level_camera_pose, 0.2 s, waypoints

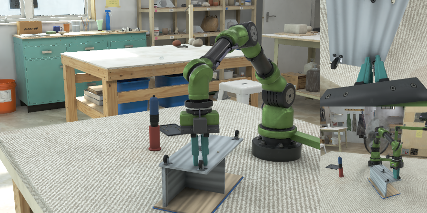R 94 398 1090, 2 100 -7, 100 -2 -3, 12. Camera 540, 0 23 97, 100 2 0
R524599522502600493600498497012

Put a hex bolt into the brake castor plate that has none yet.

R523597522502600493600498497012
